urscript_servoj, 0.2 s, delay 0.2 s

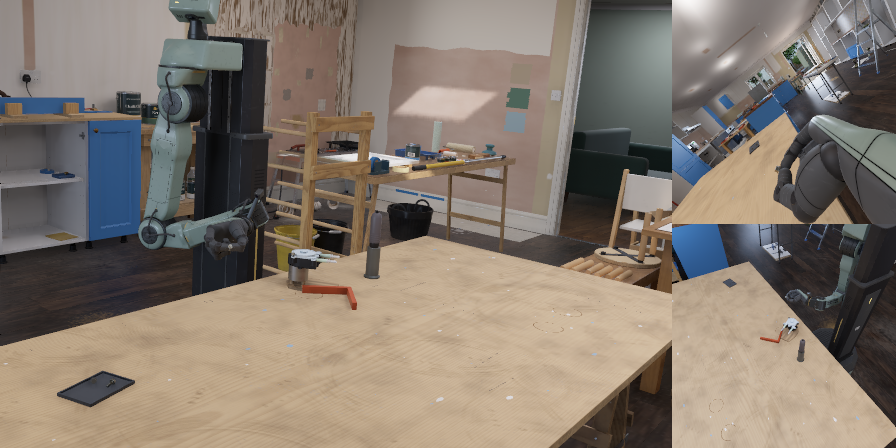R joints -108 -16 130 -76 -91 146, 223 372 115, 48 83 -28, 87 -50 0, 0, tips 22 48 128, 25 65 131, 8 54 76, -13 52 67. Torso joints 505. Base. Camera 1483 1707 615, -77 -60 -22, -63 77 7
servoj([-1.8794, -0.2849, 2.2701, -1.3336, -1.5954, 2.5422])
rq_move(255)
set_thumb([0.022, 0.048, 0.128])
set_index([0.025, 0.065, 0.131])
set_middle([0.008, 0.054, 0.076])
set_ring([-0.013, 0.052, 0.067])
set_torso([0.505])
set_base([0.000, 0.000, 0.0000])

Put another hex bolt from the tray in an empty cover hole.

servoj([-1.8758, -0.2870, 2.2715, -1.3317, -1.5921, 2.5419])
set_thumb([0.023, 0.054, 0.125])
set_index([0.026, 0.059, 0.128])
set_middle([0.008, 0.053, 0.076])
set_ring([-0.013, 0.051, 0.068])
set_base([-0.106, 0.000, 0.0013])
